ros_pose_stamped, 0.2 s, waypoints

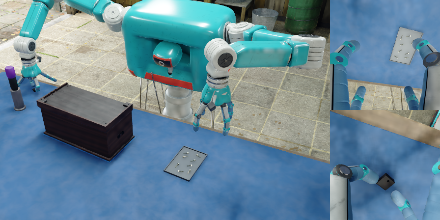R 292 -586 9, 0 0 -100, 46 89 0, 30, tips 0 -21 111, 96 0 109, 0 22 111, -96 0 108. L 462 311 225, 0 0 -100, 82 -57 0, 105, tips 0 61 126, 57 0 126, 0 -57 126, -57 0 126. Base. Camera 1286 547 837, -75 -36 -56, -43 90 0
right_pose: {position: {x: 0.2919, y: -0.5856, z: 0.0092}, orientation: {x: -0.238, y: -0.971, z: 0.001, w: 0.001}}
right_gripper: {position: 0.0299}
right_thumb: {thumb_x: 0.0000, thumb_y: -0.0214, thumb_z: 0.1106}
right_index: {index_x: 0.0962, index_y: 0.0000, index_z: 0.1086}
right_middle: {middle_x: 0.0000, middle_y: 0.0219, middle_z: 0.1107}
right_ring: {ring_x: -0.0960, ring_y: 0.0000, ring_z: 0.1085}
left_pose: {position: {x: 0.4619, y: 0.3113, z: 0.2250}, orientation: {x: -0.887, y: -0.461, z: -0.001, w: 0.001}}
left_gripper: {position: 0.1046}
left_thumb: {thumb_x: 0.0000, thumb_y: 0.0606, thumb_z: 0.1255}
left_index: {index_x: 0.0567, index_y: 0.0000, index_z: 0.1258}
left_middle: {middle_x: 0.0000, middle_y: -0.0574, middle_z: 0.1261}
left_ring: {ring_x: -0.0574, ring_y: 0.0000, ring_z: 0.1261}
base: {forward: 0.0000, left: 0.0000, turn_left: 0.000}

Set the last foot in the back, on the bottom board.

right_pose: {position: {x: 0.2925, y: -0.5856, z: -0.0005}, orientation: {x: -0.238, y: -0.971, z: 0.001, w: 0.001}}
right_gripper: {position: 0.0215}
right_thumb: {thumb_x: 0.0000, thumb_y: -0.0168, thumb_z: 0.1106}
right_index: {index_x: 0.0954, index_y: 0.0000, index_z: 0.1093}
right_middle: {middle_x: 0.0000, middle_y: 0.0182, middle_z: 0.1107}
right_ring: {ring_x: -0.0961, ring_y: 0.0000, ring_z: 0.1084}
left_pose: {position: {x: 0.4627, y: 0.2880, z: 0.1872}, orientation: {x: -0.895, y: -0.446, z: 0.000, w: 0.001}}
left_gripper: {position: 0.0737}
left_thumb: {thumb_x: 0.0000, thumb_y: 0.0476, thumb_z: 0.1255}
left_index: {index_x: 0.0377, index_y: 0.0000, index_z: 0.1258}
left_middle: {middle_x: 0.0000, middle_y: -0.0384, middle_z: 0.1261}
left_ring: {ring_x: -0.0384, ring_y: 0.0000, ring_z: 0.1261}
base: {forward: 0.0001, left: 0.0000, turn_left: 0.000}
